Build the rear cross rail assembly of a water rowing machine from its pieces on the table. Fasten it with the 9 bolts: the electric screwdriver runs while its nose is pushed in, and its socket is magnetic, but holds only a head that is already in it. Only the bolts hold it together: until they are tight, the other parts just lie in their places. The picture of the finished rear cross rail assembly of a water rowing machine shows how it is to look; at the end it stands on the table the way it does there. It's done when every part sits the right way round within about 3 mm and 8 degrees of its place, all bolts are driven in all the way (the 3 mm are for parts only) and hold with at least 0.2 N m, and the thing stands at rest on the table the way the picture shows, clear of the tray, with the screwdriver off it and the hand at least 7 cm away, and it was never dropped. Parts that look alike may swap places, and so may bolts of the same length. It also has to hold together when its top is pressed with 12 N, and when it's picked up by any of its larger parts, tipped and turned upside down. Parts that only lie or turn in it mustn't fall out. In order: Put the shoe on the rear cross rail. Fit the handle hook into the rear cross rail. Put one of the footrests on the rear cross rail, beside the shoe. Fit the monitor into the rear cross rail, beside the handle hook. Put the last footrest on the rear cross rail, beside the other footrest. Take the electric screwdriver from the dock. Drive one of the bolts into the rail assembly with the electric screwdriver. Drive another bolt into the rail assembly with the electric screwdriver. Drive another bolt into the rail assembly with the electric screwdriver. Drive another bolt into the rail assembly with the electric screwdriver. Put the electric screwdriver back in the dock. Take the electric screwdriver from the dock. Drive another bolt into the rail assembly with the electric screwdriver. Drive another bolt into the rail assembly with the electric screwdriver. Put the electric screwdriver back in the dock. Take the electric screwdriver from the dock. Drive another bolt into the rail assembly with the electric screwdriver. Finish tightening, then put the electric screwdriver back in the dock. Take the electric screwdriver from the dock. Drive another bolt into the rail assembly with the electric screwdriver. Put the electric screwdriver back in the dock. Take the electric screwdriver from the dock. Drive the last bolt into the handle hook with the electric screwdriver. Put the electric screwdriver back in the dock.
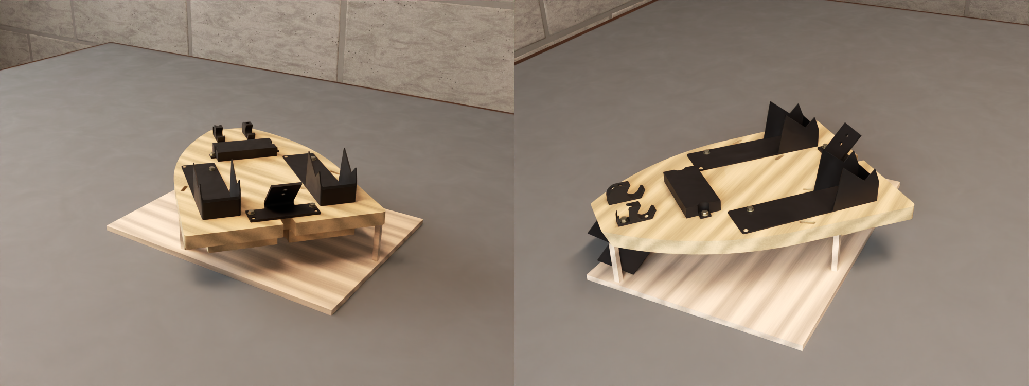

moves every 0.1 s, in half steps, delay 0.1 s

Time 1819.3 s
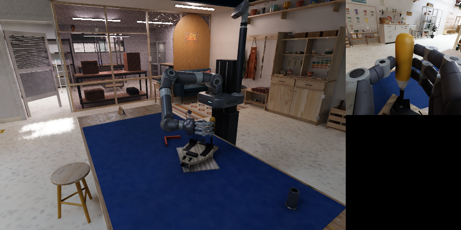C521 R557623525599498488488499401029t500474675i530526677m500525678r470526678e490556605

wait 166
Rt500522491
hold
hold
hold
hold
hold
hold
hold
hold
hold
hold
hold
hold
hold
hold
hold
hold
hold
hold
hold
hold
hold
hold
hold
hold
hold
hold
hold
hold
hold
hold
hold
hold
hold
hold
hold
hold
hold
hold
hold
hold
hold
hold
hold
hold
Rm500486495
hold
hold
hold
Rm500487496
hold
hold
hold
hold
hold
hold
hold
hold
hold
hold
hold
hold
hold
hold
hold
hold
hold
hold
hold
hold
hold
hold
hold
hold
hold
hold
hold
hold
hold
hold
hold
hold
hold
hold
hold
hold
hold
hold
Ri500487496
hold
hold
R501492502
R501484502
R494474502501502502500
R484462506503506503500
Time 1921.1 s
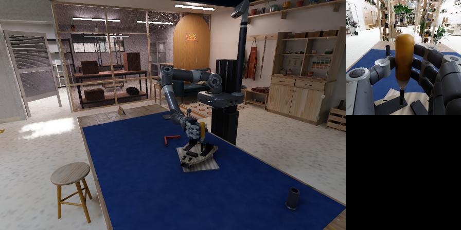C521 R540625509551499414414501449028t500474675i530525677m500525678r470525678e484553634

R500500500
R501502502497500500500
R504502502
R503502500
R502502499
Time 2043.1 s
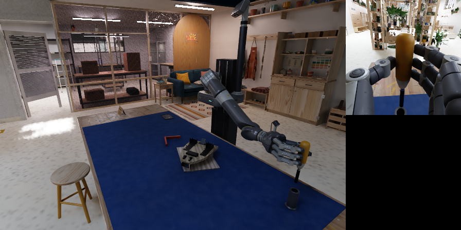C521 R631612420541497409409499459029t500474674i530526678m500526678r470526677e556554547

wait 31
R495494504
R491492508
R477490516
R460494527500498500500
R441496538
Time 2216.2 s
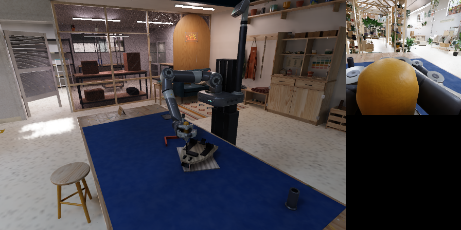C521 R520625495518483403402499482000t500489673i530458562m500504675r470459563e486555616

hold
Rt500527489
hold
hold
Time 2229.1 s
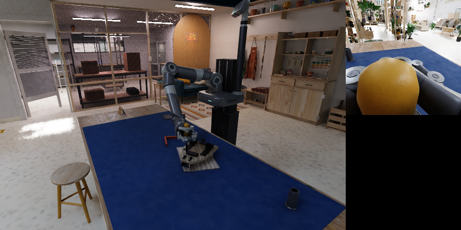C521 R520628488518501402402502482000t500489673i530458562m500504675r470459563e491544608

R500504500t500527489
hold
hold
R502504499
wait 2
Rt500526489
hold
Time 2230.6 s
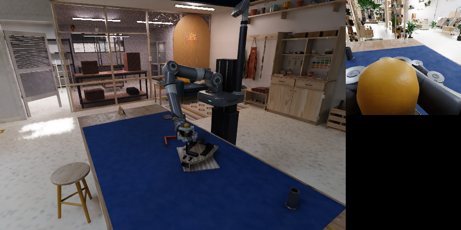C521 R520629488519502402402502481000t500489673i530458562m500504675r470459563e492542605

hold
hold
hold
hold
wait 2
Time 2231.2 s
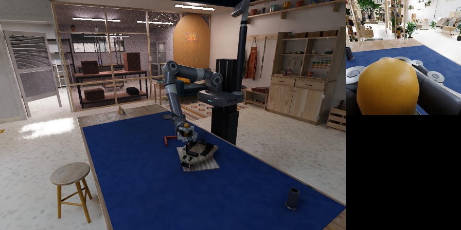C521 R520629488519502402402502482000t500489673i530458562m500504675r470459563e492542605

hold
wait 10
Rt500526490
hold
hold
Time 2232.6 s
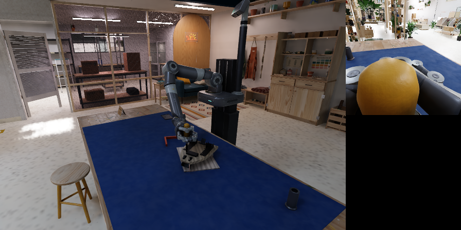C521 R520629488519502402402502482000t500489673i530458562m500504675r470459563e492542605

hold
hold
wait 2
Rt500526489
hold
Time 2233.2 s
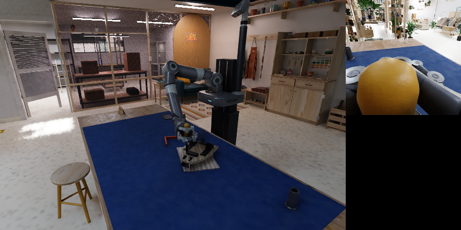C521 R520629488519502402402502482000t500488673i530458562m500504675r470459563e492542605

hold
hold
hold
hold
hold
hold
hold
hold
Rt500527489
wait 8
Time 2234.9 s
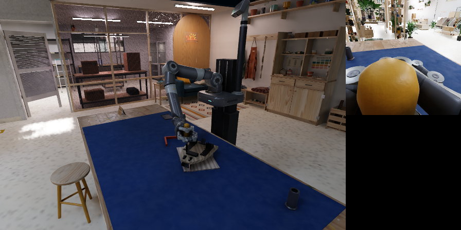C521 R520629488519502402402502482000t500488673i530458562m500504675r470459563e492542605

hold
hold
hold
hold
Rt500527488
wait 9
Rt500527489
hold
R500504500
R500506500
R500508500
R501508502496502498500
hold
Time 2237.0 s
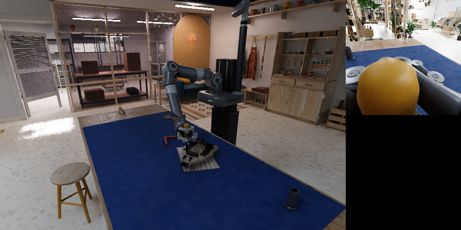C521 R520629488518502402402502482000t500489673i530458562m500504675r470459563e492543605

R500506500496500498500
R500506500
R500508500496502498500
R500508500
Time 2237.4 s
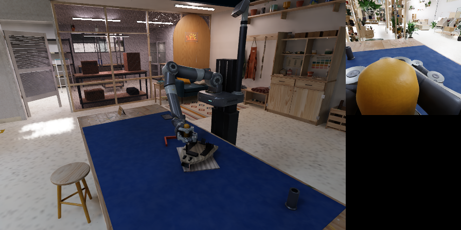C521 R520630488519501402402502481000t500489673i530458562m500504675r470459563e492543605

R500508500493502498500
hold
hold
hold
R500508500
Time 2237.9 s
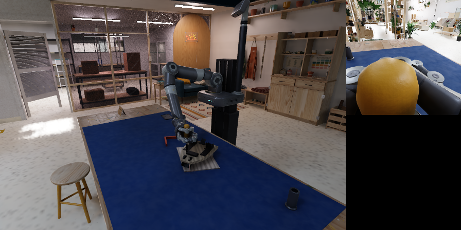C521 R520630488518501402402502482000t500489673i530458562m500504675r470459563e492544605

hold
R500510500
hold
R502508499
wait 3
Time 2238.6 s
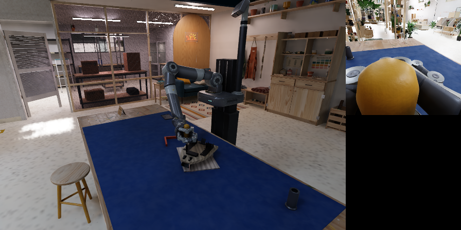C521 R520630488518502402402502482000t500489673i530458562m500504675r470459563e492543605

hold
R500508500e506514479
hold
hold
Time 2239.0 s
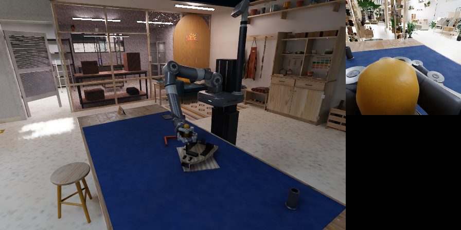C521 R520630488518502402402502482000t500489673i530458562m500504675r470459563e494541602

hold
hold
hold
hold
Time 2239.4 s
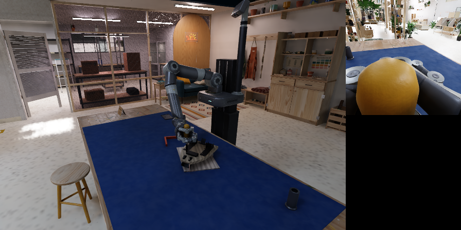C521 R520630488518502402402502482000t500489673i530458562m500504675r470459563e494541602

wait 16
Rt500526489
hold
hold
hold
hold
hold
hold
hold
hold
hold
hold
hold
hold
hold
hold
R503504500493496498500
R508502501495492497500
R506498501496492498500
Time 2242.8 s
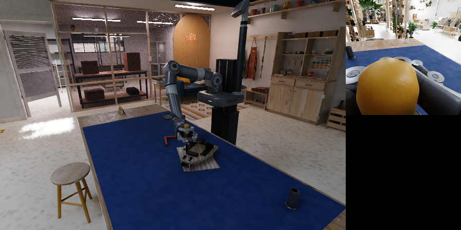C521 R520630488521502402402502479000t500489673i530458562m500504675r470459563e494541602

R503496500497496500500
R502494499499500498500
R500492500
R500488500
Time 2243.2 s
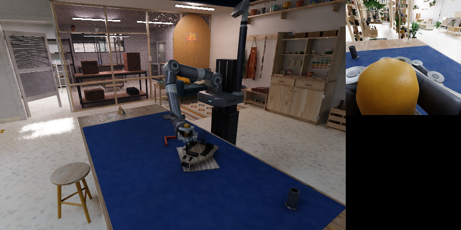C521 R521629488524501403403502477000t500489673i530458562m500504675r470459563e494540602

R502484499
R502488499
R502494499
hold
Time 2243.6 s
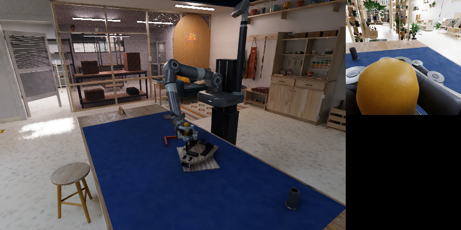C521 R521627488524501403403502476000t500489673i530458562m500504675r470459563e495539602

hold
hold
hold
R498500501503502500500
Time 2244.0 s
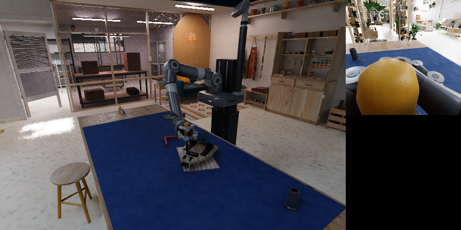C521 R521626488523500403403502477000t500489673i530458562m500504675r470459563e495539602

hold
R501498502503500500500
hold
R500492500
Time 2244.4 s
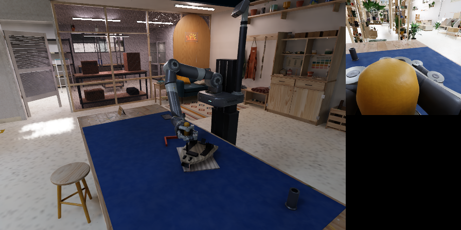C521 R521626488523501403403502477000t500489673i530458562m500504675r470459563e495538602

R500484500
R500472500
R501464502
R501470502
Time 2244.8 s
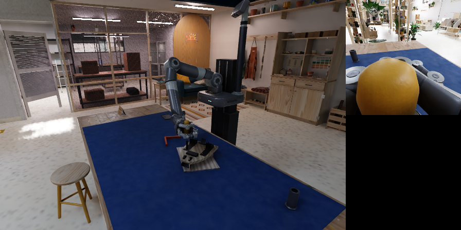C521 R521621488523501403403502477000t500489673i530458562m500504675r470459563e496533603

R500480500
R500490500
hold
hold
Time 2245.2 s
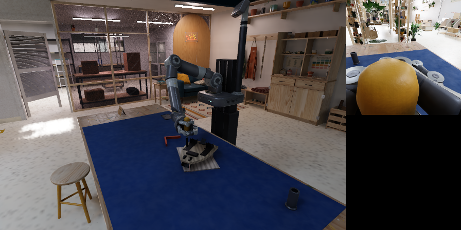C521 R521618488523501403403502477000t500489673i530458562m500504675r470459563e497531604

hold
hold
hold
R500498500503500500500
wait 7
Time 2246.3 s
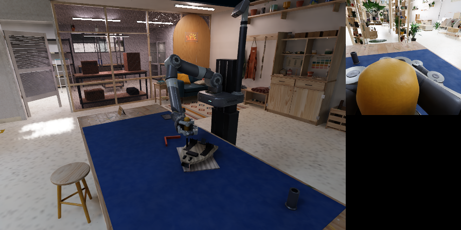C521 R521618488523501403403502477000t500489673i530458562m500504675r470459563e497531604

hold
hold
hold
hold
hold
hold
hold
hold
hold
hold
hold
hold
hold
hold
hold
hold
Rt500526490
hold
hold
hold
hold
Rt500526489
hold
hold
hold
hold
hold
Rt500527489
hold
hold
hold
hold
hold
hold
hold
hold
hold
Rt500527488
hold
hold
hold
hold
hold
hold
hold
hold
hold
hold
hold
hold
hold
hold
hold
hold
hold
hold
Rt500527489
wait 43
Rt500527488
hold
hold
hold
hold
R500494500
R500488500
R506478492
R517472480503498500500
R535474464
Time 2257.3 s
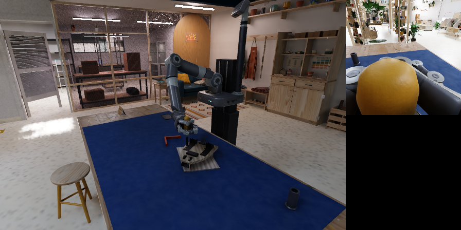C521 R522616487523501403403503477000t500489673i530458562m500504675r470459563e498529604

R546478449501498502500
R556480439500496500500
R560482432
R566484430503498500500
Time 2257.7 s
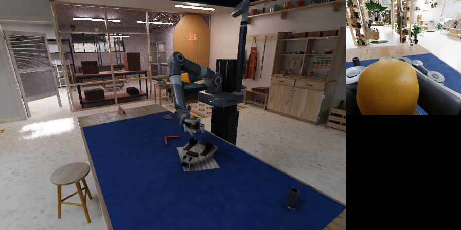C521 R533611474526500403403503474000t500489673i530458562m500504675r470459563e505527593

R568486431503496500500
R567486434e527510454
R567486437501498502500
R567484440501496502500
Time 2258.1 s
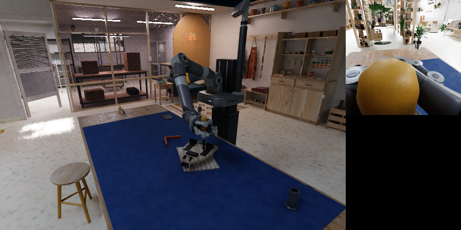C521 R548608459528500404404502472000t500489673i530458562m500504675r470459563e511530583

R571484441
R572484440503498500500
R574484442503498500500
R574482442503498500500
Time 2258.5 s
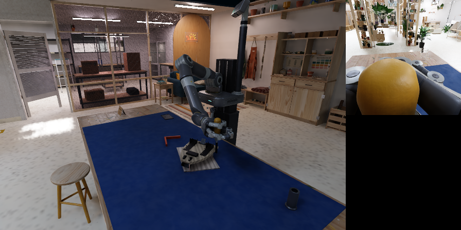C521 R564604445531499405405502469000t500489673i530458562m500504675r470459563e520531572

R575482443503496500500e542512460
R575482443
R571484444503498500500
R575482446501498502500
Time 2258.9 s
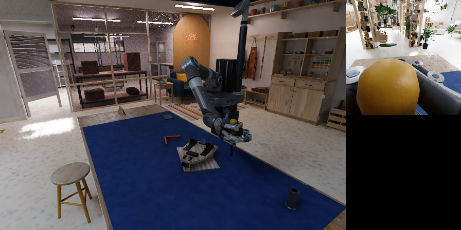C521 R580601432533499406406502467000t500489673i530458562m500504675r470459563e530534563

R576486448501498502500
R576488450503496500500e547524466
R577486452
R578484453500498500500
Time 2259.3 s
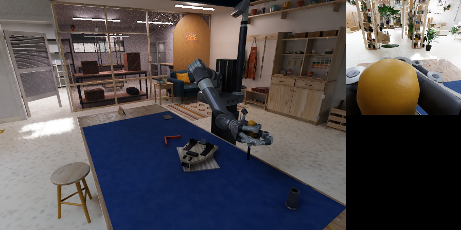C521 R597598420536499407407502464000t500489673i530458562m500504675r470459563e541539556

R582480455500498500500
R580484455503498500500
R578486456503498500500
R581486457501496502500t500527489e559534474
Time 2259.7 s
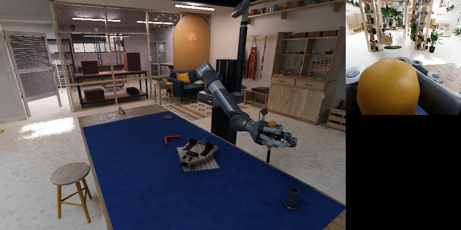C521 R613595411538498408408503462000t500489673i530458562m500504675r470459563e551543550

R584484457
R578484459503498500500
R570484465
R549490475501500502500
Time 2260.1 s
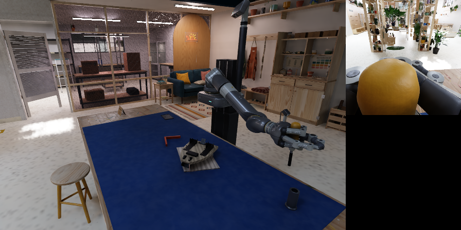C521 R634592400541498409409503459000t500488673i530458562m500504675r470459563e569553545

R530492483
R512494493
hold
hold
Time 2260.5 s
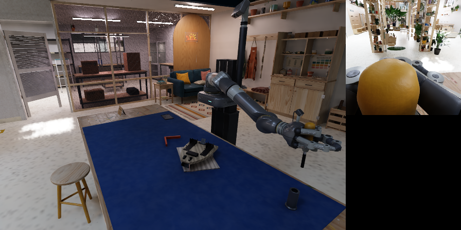C521 R640591396541498409409502459000t500488673i530458562m500504675r470459563e574556544

hold
hold
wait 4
R500504500
R500516500
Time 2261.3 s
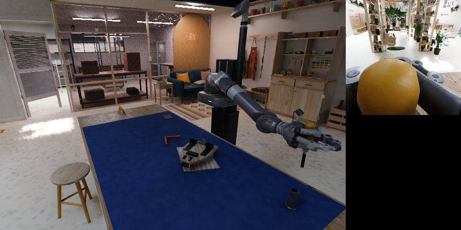C521 R639591396540498409409502460000t500488673i530458562m500504675r470459563e574556544

R501532502e497536500
R500544503
R498552501t500527488e500558503
R498554501500498500500e500566503
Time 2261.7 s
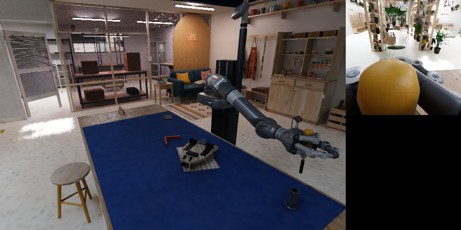C521 R640601396540497409409502460000t500488673i530458562m500504675r470459563e573565543

R498562501e503568503
R498552501e504558505
R500544503e504550505
R500534503e505540506
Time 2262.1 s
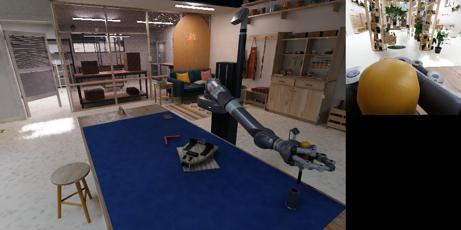C521 R640614396541497409409502459000t500488673i530458562m500504675r470459563e573579543

R498522501e505526506
hold
hold
hold
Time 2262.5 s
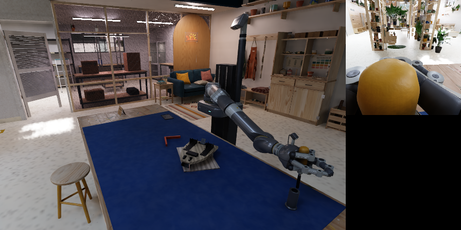C521 R640617396541497409409502459000t500488673i530458562m500504675r470459563e573582543

hold
hold
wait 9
R498500501503500500500
R498506501504500502500
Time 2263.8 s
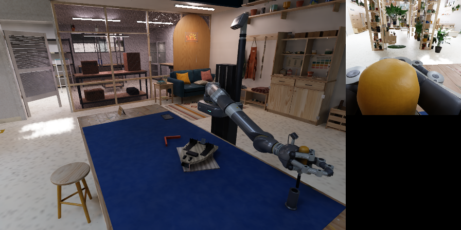C521 R640617396541497409409502459000t500488673i530458562m500504675r470459563e573582543

R500514500
R499526498505500503500
R497538500
R497544500504500502500
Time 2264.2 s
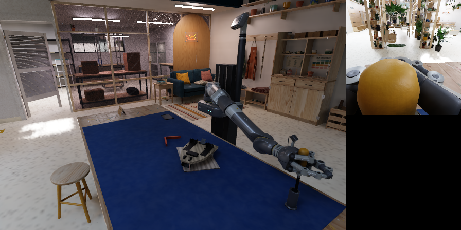C521 R639622396541500409409501459000t500488673i530458562m500504675r470459563e574585543

R500550500
R501554502
R500554503
R498548501
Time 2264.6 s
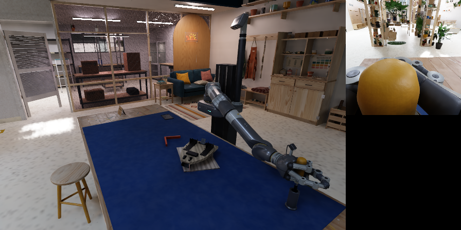C521 R639632396541501409409501459000t500488673i530458562m500504675r470459563e576591543

R498536501
R500524503
R500516503
R501512502
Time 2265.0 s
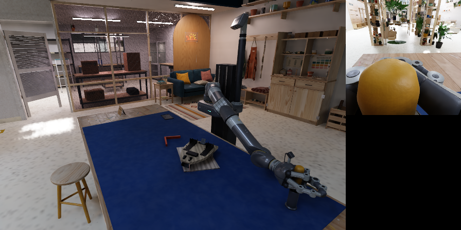C521 R639642396541500409409501459000t500488673i530458562m500504675r470459563e579599543

R500508500
hold
R498502501
hold
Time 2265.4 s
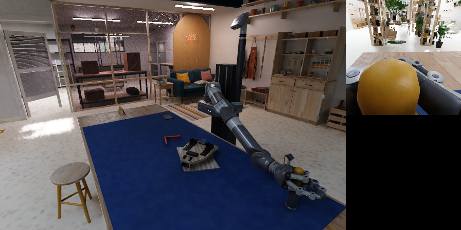C521 R639643396541501409409501459000t500488673i530458562m500504675r470459563e579600543

hold
R500500503503500500500
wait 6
R500500503500500500500t500508498i500516474m500473355r500518470
Rt500489506i500493507m500450387r500493500
